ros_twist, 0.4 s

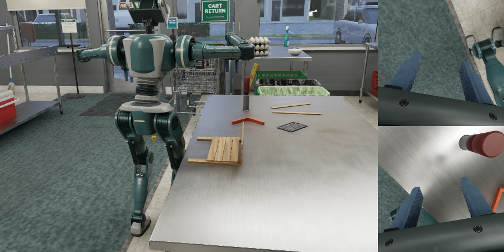R 379 -403 262, 10 -2 -99, -28 -96 -1, 56. L 375 335 172, 0 0 -100, -50 -87 0, 56. Base. Camera -1799 -848 631, 90 31 -32, 32 -95 -2

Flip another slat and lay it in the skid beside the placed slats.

right_twist: {linear: {x: 0.005, y: -0.162, z: 0.006}, angular: {x: -0.03, y: -0.06, z: -0.69}}
right_gripper: {position: 0.056}
left_twist: {linear: {x: 0.000, y: 0.000, z: 0.000}, angular: {x: 0.00, y: 0.00, z: 0.00}}
left_gripper: {position: 0.056}
cmd_vel: {linear: {x: 0.000, y: 0.000}, angular: {z: 0.000}}
